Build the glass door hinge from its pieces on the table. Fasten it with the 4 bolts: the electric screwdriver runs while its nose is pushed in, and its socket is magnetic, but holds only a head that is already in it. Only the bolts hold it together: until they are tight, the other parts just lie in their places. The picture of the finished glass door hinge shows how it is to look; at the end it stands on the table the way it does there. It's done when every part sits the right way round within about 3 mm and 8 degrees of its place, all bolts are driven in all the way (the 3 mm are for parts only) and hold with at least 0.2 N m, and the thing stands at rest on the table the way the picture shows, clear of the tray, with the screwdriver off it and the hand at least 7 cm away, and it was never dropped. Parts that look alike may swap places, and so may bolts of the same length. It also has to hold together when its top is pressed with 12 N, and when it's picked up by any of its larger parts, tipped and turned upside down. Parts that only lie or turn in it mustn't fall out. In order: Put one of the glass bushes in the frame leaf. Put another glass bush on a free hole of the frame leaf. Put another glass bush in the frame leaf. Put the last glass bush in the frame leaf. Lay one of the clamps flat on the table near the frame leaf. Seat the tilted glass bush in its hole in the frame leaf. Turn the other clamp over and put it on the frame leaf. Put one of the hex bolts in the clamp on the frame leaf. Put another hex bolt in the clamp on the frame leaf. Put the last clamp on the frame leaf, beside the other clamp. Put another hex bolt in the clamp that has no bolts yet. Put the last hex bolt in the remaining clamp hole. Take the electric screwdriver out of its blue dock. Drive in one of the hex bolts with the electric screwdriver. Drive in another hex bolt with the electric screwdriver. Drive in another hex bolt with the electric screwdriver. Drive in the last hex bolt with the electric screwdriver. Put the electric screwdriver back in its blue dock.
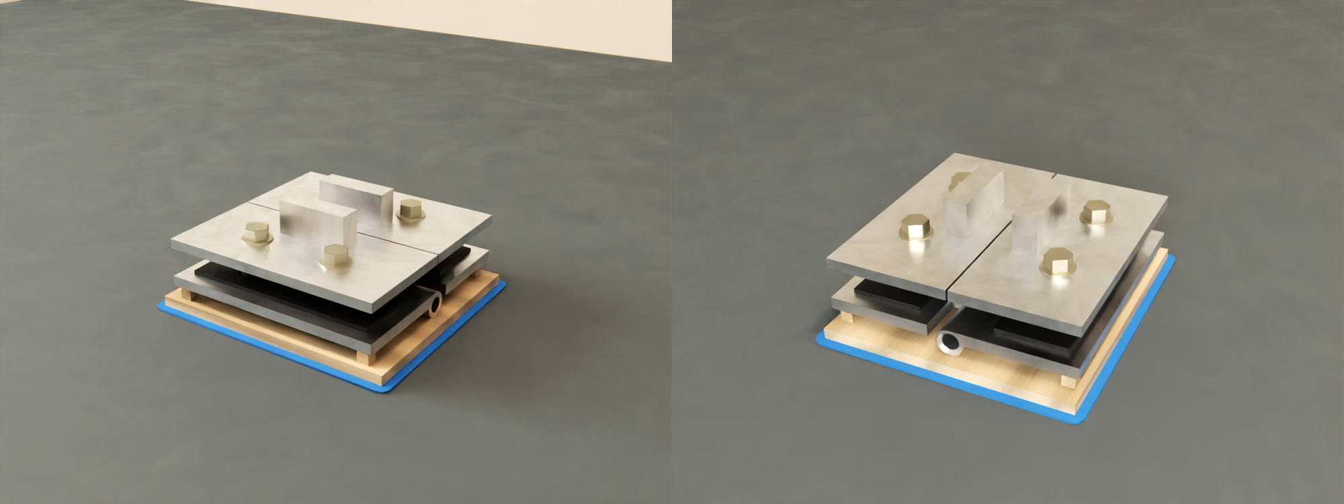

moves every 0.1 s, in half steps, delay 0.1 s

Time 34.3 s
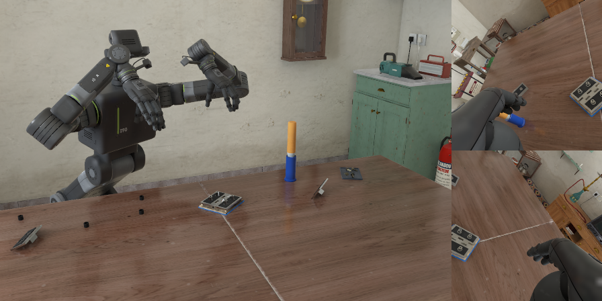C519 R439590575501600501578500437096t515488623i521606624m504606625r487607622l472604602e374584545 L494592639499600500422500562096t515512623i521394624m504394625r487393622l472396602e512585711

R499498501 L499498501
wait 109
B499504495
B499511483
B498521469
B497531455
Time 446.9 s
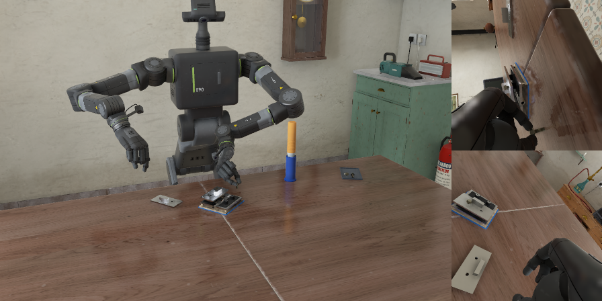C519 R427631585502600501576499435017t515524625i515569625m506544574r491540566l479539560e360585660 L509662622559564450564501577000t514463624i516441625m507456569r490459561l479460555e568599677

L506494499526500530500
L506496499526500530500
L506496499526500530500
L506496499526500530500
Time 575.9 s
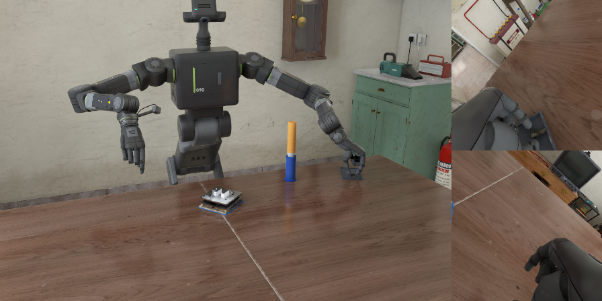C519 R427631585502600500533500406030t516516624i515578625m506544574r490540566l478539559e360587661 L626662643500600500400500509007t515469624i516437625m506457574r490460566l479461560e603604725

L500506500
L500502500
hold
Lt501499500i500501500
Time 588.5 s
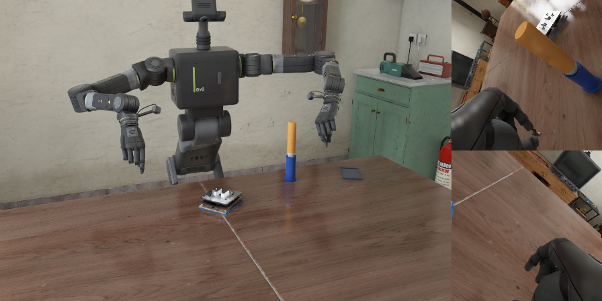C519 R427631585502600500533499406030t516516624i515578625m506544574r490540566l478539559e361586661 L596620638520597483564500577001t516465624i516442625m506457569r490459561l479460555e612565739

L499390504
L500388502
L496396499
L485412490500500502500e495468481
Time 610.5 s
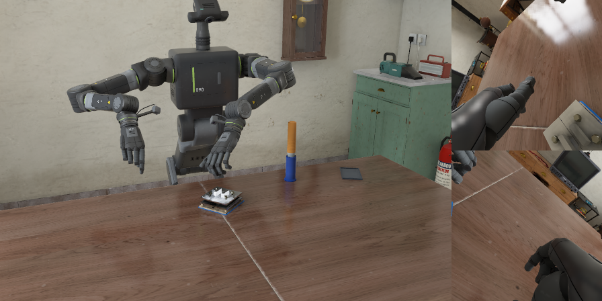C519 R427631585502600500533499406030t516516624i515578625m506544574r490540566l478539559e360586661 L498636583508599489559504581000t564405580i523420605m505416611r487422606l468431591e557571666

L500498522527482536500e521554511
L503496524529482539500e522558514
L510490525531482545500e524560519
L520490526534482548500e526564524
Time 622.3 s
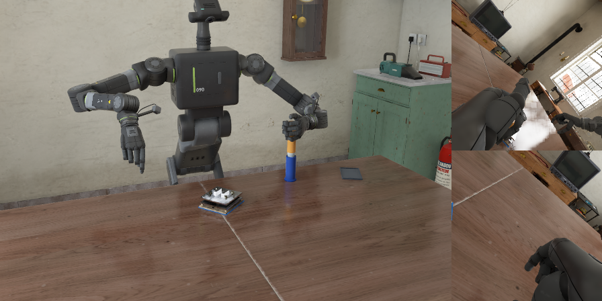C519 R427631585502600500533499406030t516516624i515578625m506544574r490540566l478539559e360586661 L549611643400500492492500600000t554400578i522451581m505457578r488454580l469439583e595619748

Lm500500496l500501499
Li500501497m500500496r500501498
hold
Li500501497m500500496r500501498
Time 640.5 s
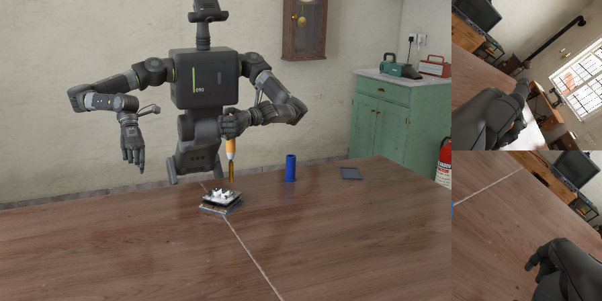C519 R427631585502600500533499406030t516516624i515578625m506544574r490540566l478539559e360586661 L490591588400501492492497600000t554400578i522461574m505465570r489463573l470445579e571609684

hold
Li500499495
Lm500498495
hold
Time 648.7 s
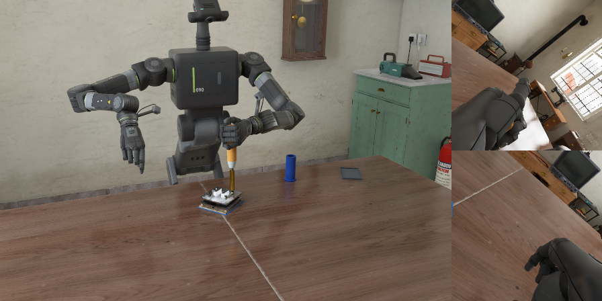C519 R427631585502600500533499406030t516516624i515578625m506544574r490540566l478539559e360586661 L490599588400501492492497600000t554400578i522461574m505466570r489464572l470446579e568615686

L501506503
L501504503
L499504502i500499495
L498504499
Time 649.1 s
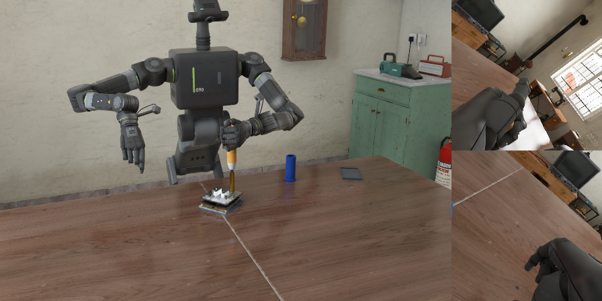C519 R427631585502600500533499406030t516516624i515578625m506544574r490540566l478539559e360586661 L490600588400502492492497600000t554400578i522461574m505466569r489464572l470446579e567615686

L497504496
L496504496m500498495
L495504497l501501499
L496504498
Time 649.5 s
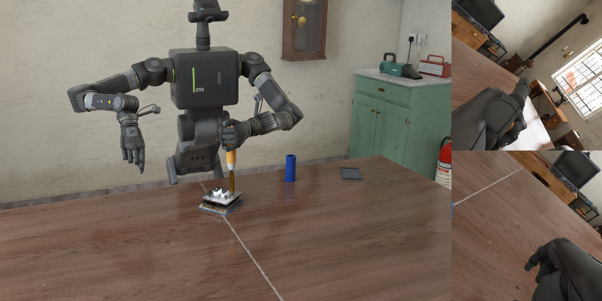C519 R427631585502600500533499406030t516516624i515578625m506544574r490540566l478539559e360586661 L489601587400502492492497600000t554400578i521461574m505466569r489464572l470446579e566615686

hold
L500504500l500501499
hold
Lm500498495
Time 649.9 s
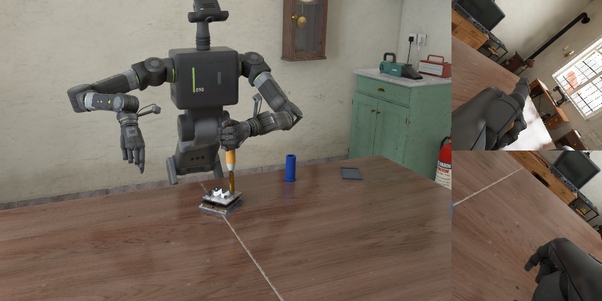C519 R427631585502600500533499406030t516516624i515578625m506544574r490540566l478539559e360586661 L489601586400503491491497600000t554400578i521462574m505466569r489464572l471447579e566614685

L502504505r500500496
L503506508l500501499
L506508510
L506506510m500498495
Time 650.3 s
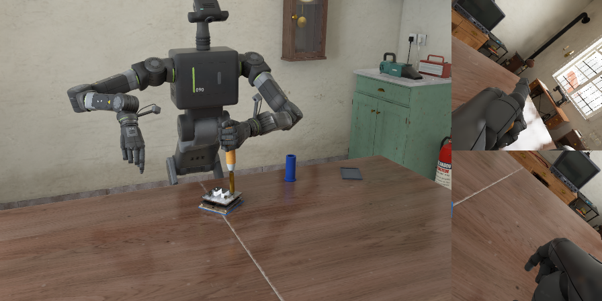C519 R427631585502600500533499406030t516516624i515578625m506544574r490540566l478539559e360586661 L489601586400503491491497600000t554400578i521462573m505467569r489465571l471448578e566614685

L505502507
L504502504i500499495
Lm500498495
hold
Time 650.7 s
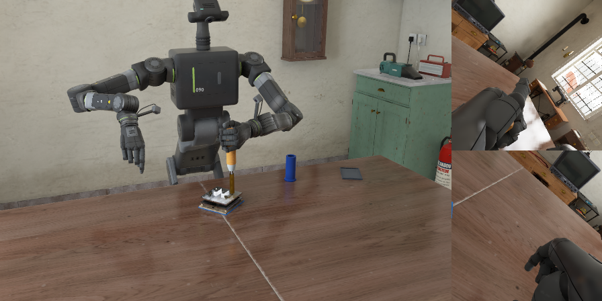C519 R427631585502600500533499406030t516516624i515578625m506544574r490540566l478539559e360586661 L490602587400502492492497600000t554400578i521462573m505467568r489465571l470448578e566616686

hold
Lm500498495
hold
L503504504
L503506504
L504508502m500498495
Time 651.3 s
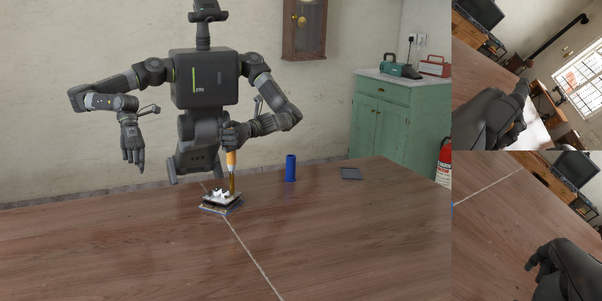C519 R427631585502600500533499406030t516516624i515578625m506544574r490540566l478539559e360586661 L490602588400502492492497600000t554400578i521463573m505467568r489465571l470448578e566616686

hold
hold
L503508504
Lr500499496l500501499
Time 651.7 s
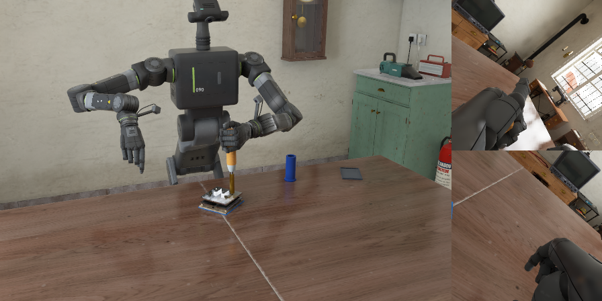C519 R427631585502600500533499406030t516516624i515578625m506544574r490540566l478539559e360586661 L490602587400502492492497600000t554400578i521463573m505467568r489465571l470448578e566616686

hold
L502508501
hold
L504508502i501499495m500498495
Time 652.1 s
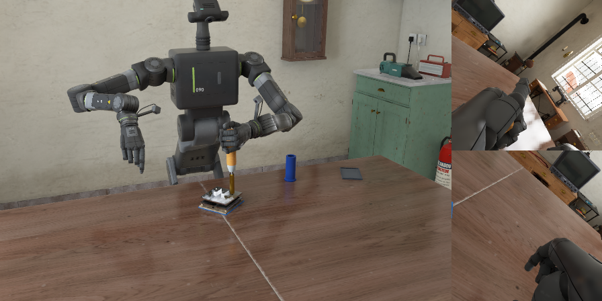C519 R427631585502600500533499406030t516516624i515578625m506544574r490540566l478539559e360586661 L490603588400502492492497600000t554400578i521463573m505468568r489465571l470449578e566616687

hold
L503508504
Lm500498494r500499496
hold
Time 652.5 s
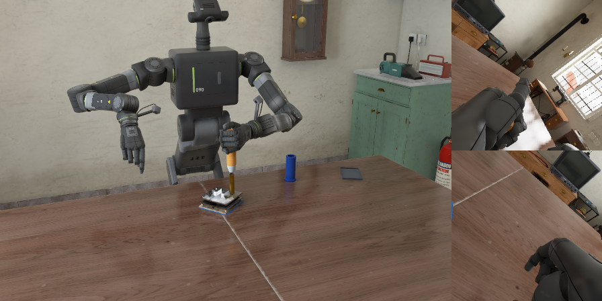C519 R427631585502600500533499406030t516516624i515578625m506544574r490540566l478539559e360586661 L490603588400502492492497600000t554400578i522463572m505468567r489466571l470449578e566616687

L504508502i500499495
Lr500499496
L504508502
L503508504i500498495
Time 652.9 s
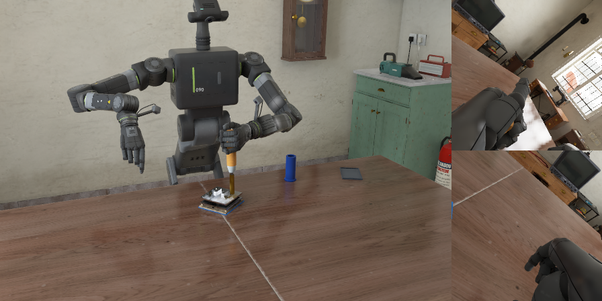C519 R427631585502600500533499406030t516516624i515578625m506544574r490540566l478539559e360586661 L490603587400502492491497600000t554400578i522464572m505468567r489466570l470449578e565617687

L503510504
hold
hold
hold
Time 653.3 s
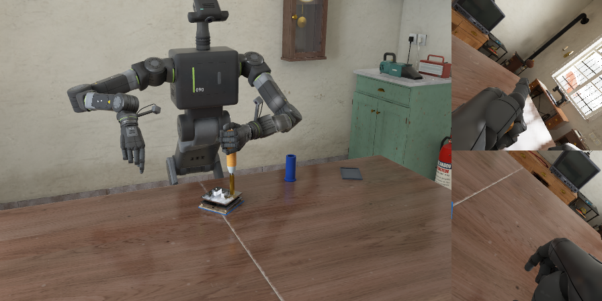C519 R427631585502600500533499406030t516516624i515578625m506544574r490540566l478539559e360586661 L490604588400502492491497600000t554400578i522464572m505468567r489466570l470449578e565617687

L502508501
L502510501
hold
hold
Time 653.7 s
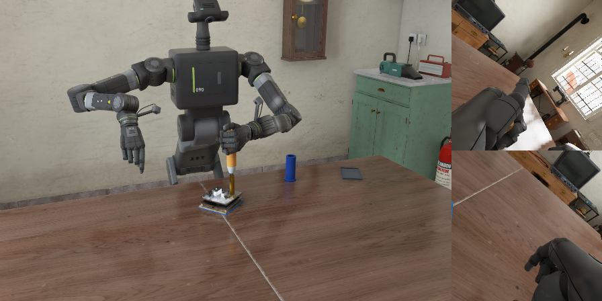C519 R427631585502600500533499406030t516516624i515578625m506544574r490540566l478539559e360586661 L490604587400502491491497600000t554400578i522464572m505468567r489466570l470449578e565617687

hold
L503508504
hold
hold
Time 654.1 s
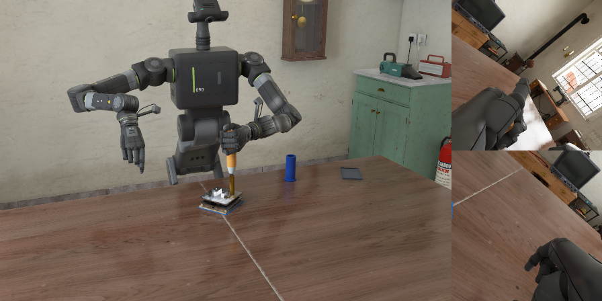C519 R427631585502600500533499406030t516516624i515578625m506544574r490540566l478539559e360586661 L490604587400502491491497600000t554400578i522464572m505468567r489466570l470449578e565617687

L501508503
hold
hold
Le402574520
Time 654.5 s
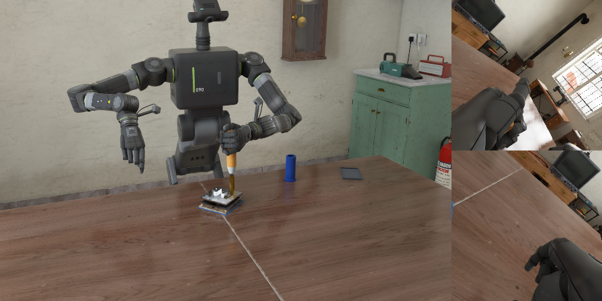C519 R427631585502600500533499406030t516516624i515578625m506544574r490540566l478539559e360586661 L490604587400503491491497600000t554400578i522464572m505468567r489466570l471449578e565617687

hold
hold
Lr500499496l500501499
Li500499494
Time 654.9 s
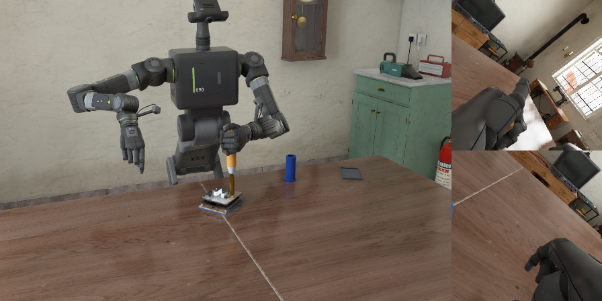C519 R427631585502600500533499406030t516516624i515578625m506544574r490540566l478539559e360586661 L490604587400503491491497600000t554400578i522463572m505468567r489466570l470449578e553626689

hold
hold
Lm500497494
hold
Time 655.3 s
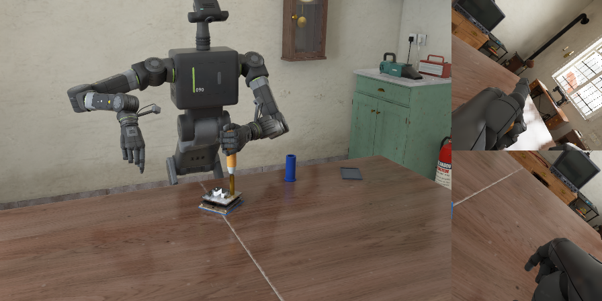C519 R427631585502600500533499406030t516516624i515578625m506544574r490540566l478539559e360586661 L490604588400502491491497600000t554400578i522464571m505469566r489467570l470450578e553626689

hold
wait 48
L502504501
L502498501
L500492500
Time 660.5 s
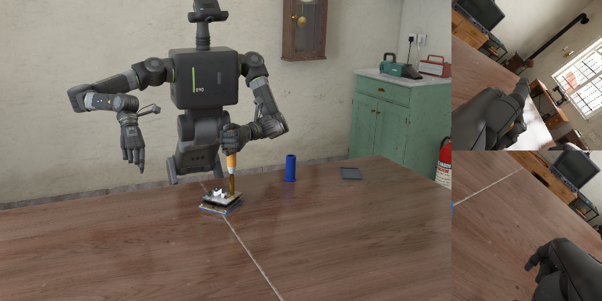C519 R427631585502600500533499406030t516516624i515578625m506544574r490540566l478539559e360586661 L490604587400502492491497600000t554400578i522464571m505469566r489467570l470450578e553626689

L501488503
L503482504
L502472505
L500464504
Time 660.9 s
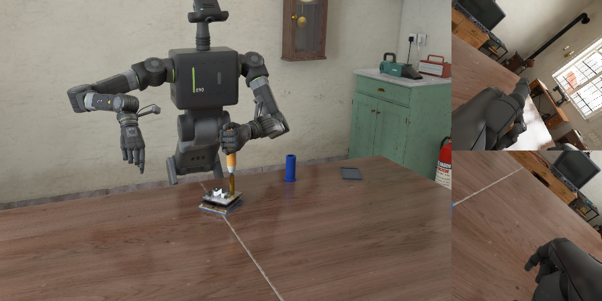C519 R427631585502600500533499406030t516516624i515578625m506544574r490540566l478539559e360586661 L490602587400502492492497600000t554400578i522464571m505469566r489467570l470450578e554625688

L495472509
L490478511
L481486515
L474492520
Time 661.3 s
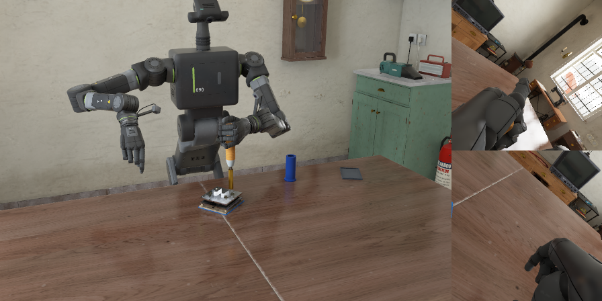C519 R427631585502600500533499406030t516516624i515578625m506544574r490540566l478539559e360586661 L488597589400501492491497600000t554400578i522464571m505469566r489467570l470450578e555624688

L467498526
L466500528e505504507
L465502525e516496504
L469500520
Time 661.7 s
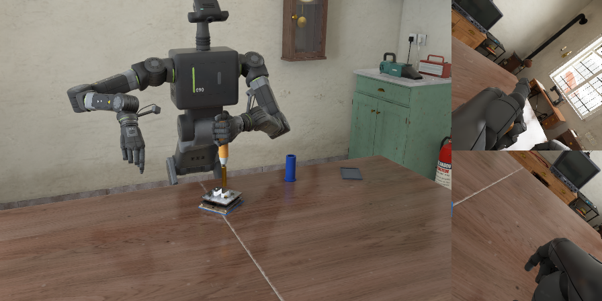C519 R427631585502600500533499406030t516516624i515578625m506544574r490540566l478539559e360586661 L482597593400501492492497600000t554400578i522464571m505469566r489467570l470450578e555626689

L478498516
L485496512e500500500
hold
L500496504
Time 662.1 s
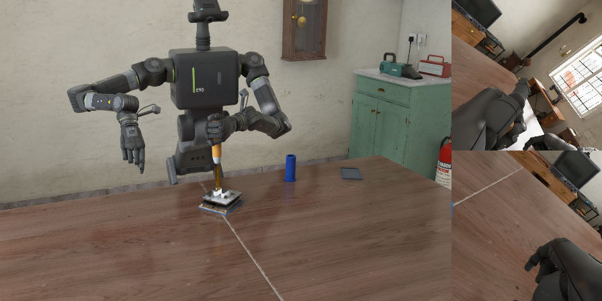C519 R427631585502600500533499406030t516516624i515578625m506544574r490540566l478539559e360586661 L477598596400501492492497600000t554400578i522464571m505469566r489467570l470450578e556626690

hold
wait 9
L501498503
L499500502
L499502502
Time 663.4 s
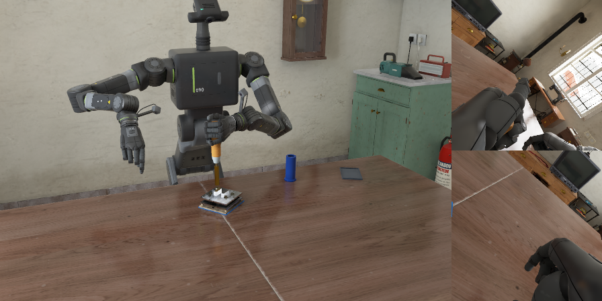C519 R427631585502600500533499406030t516516624i515578625m506544574r490540566l478539559e360586661 L477598596400501492492497600000t554400578i522464571m505469566r489467570l470450578e556626690

L500504500
L500504500
L500504500
L501504503
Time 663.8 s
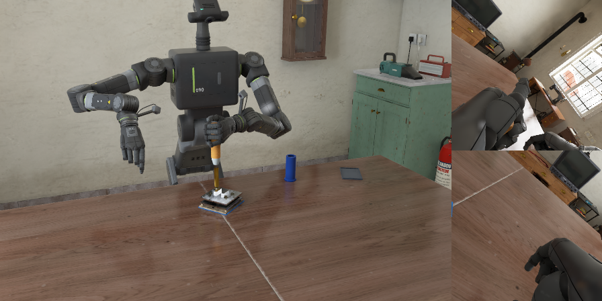C519 R427631585502600500533499406030t516516624i515578625m506544574r490540566l478539559e360586661 L476599595400501492492497600000t554400578i522464571m505469566r489467570l470450578e555626690

L501506503
L501506503
L501504503
L502508505
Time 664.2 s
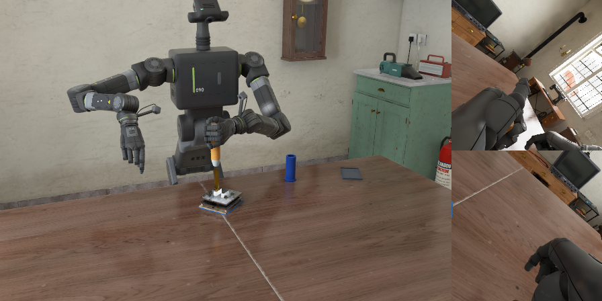C519 R427631585502600500533499406030t516516624i515578625m506544574r490540566l478539559e360586661 L476600595400501492492497600000t554400578i522464571m505469566r489467570l470450578e555626690

L503510504
L502510501500500500500
L502510501
hold
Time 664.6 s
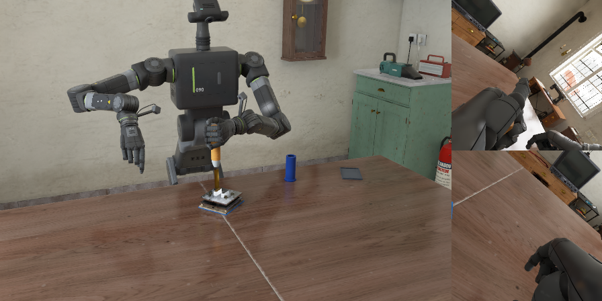C519 R427631585502600500533499406030t516516624i515578625m506544574r490540566l478539559e360586661 L476601596400502492492498600000t554400578i522464571m505469566r489467570l470450578e555626690

hold
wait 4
L502506501
hold
L503508504
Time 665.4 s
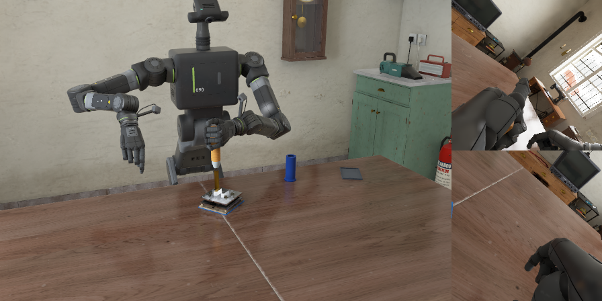C519 R427631585502600500533499406030t516516624i515578625m506544574r490540566l478539559e360586661 L476602595400502492492498600000t554400578i522464571m505469566r489467570l470450578e555627690

L503508504
hold
L502508501
hold
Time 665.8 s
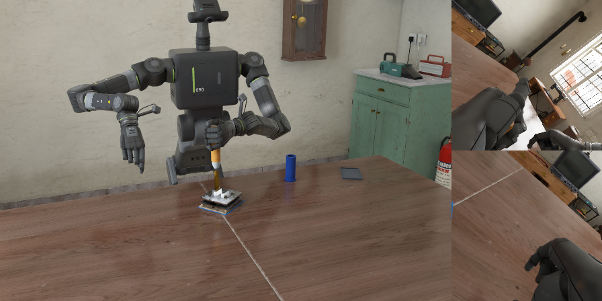C519 R427631585502600500533499406030t516516624i515578625m506544574r490540566l478539559e360586661 L476603596400502492492498600000t554400578i522465571m505469566r489467570l470450578e555627691

L502508501
L504510502
hold
hold
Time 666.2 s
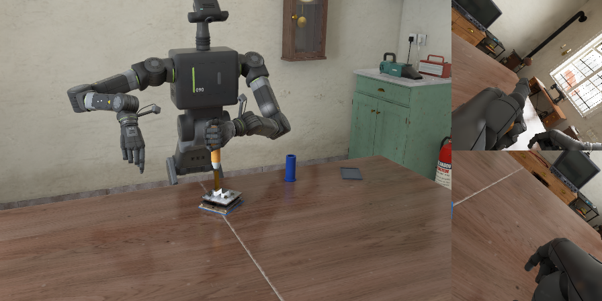C519 R427631585502600500533499406030t516516624i515578625m506544574r490540566l478539559e360586661 L476603595400502492492498600000t554400578i522464571m505469566r489467570l470450578e555627691

L501508503
hold
L501510503
hold
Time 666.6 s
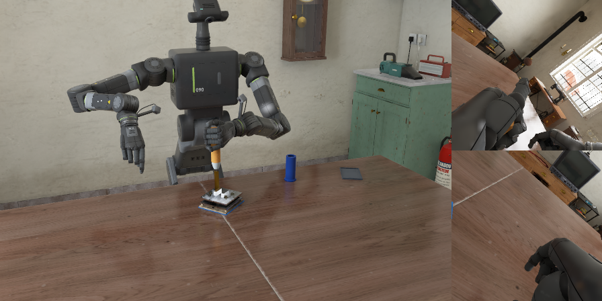C519 R427631585502600500533499406030t516516624i515578625m506544574r490540566l478539559e360586661 L476603596400503492491498600000t554400578i522464571m505469566r489467570l470450578e555627691

hold
hold
L504510502
hold
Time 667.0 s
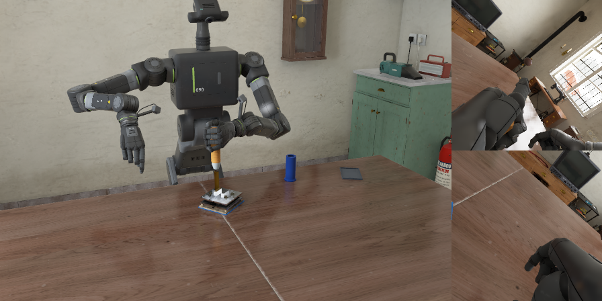C519 R427631585502600500533499406030t516516624i515578625m506544574r490540566l478539559e360586661 L476604596400503492491498600000t554400578i522464571m505469566r489467570l470450578e555627691

hold
hold
L502510501
hold
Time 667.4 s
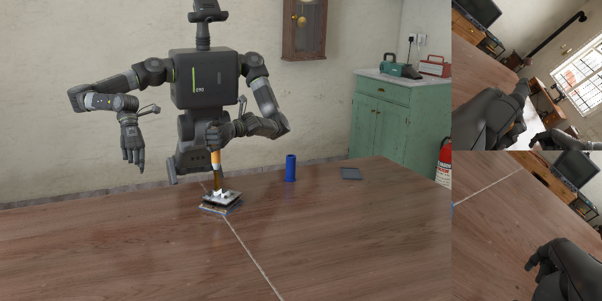C519 R427631585502600500533499406030t516516624i515578625m506544574r490540566l478539559e360586661 L476604596400503492491498600000t554400578i522465571m505469566r489467570l470450578e555627691

hold
hold
hold
L503510504
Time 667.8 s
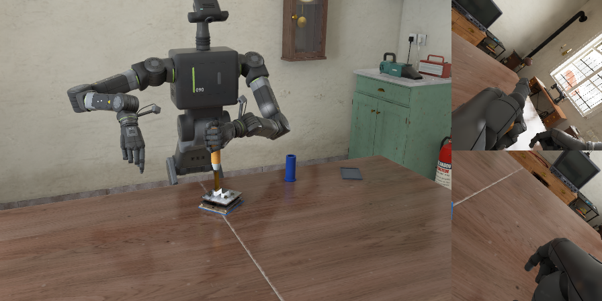C519 R427631585502600500533499406030t516516624i515578625m506544574r490540566l478539559e360586661 L476604595400503491491498600000t554400578i522464571m505469566r489467570l470450578e554627691

hold
hold
L502508501
hold
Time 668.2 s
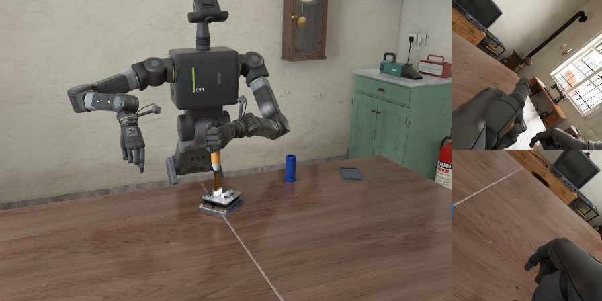C519 R427631585502600500533499406030t516516624i515578625m506544574r490540566l478539559e360586661 L476604596400503491491498600000t554400578i522464572m505468567r489467570l470449578e555628691

Lm500497494r499499496l500501498
hold
hold
Lr500499496e437536518
